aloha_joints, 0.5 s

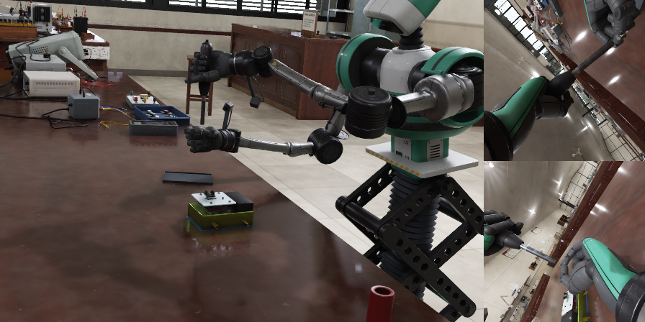R joints 15 16 -1 93 113 -34 8, 594 -147 175, 25 94 24, 97 -26 0, 0, tips 17 41 106, 19 53 108, 7 44 65, -10 42 58, -22 41 52. L joints 87 13 -73 88 25 -38 -42, 654 -154 333, 99 -9 -11, 10 98 16, 0, tips 35 -64 103, 20 -39 66, 5 -38 66, -9 -33 62, -22 -32 59. Torso joints 211. Base. Camera 1106 1400 540, -37 -89 -26, -93 36 8
[1.526, 0.223, -1.272, 1.531, 0.435, -0.656, -0.736, 0.00, 0.035, -0.064, 0.103, 0.020, -0.039, 0.066, 0.005, -0.038, 0.066, -0.009, -0.033, 0.062, -0.022, -0.032, 0.059, 0.269, 0.285, -0.022, 1.629, 1.979, -0.602, 0.137, 0.00, 0.017, 0.041, 0.106, 0.019, 0.053, 0.108, 0.007, 0.044, 0.065, -0.010, 0.042, 0.058, -0.022, 0.041, 0.052, 0.211, 0.000, 0.000, 0.000]

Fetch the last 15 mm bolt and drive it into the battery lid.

[1.529, 0.223, -1.273, 1.531, 0.445, -0.659, -0.737, 0.00, 0.034, -0.065, 0.102, 0.021, -0.046, 0.059, 0.005, -0.045, 0.059, -0.011, -0.041, 0.055, -0.023, -0.041, 0.047, 0.197, 0.254, -0.047, 1.733, 1.908, -0.391, 0.142, 0.00, 0.018, 0.044, 0.104, 0.019, 0.049, 0.106, 0.007, 0.045, 0.064, -0.010, 0.043, 0.057, -0.022, 0.042, 0.052, 0.211, 0.000, 0.000, 0.000]
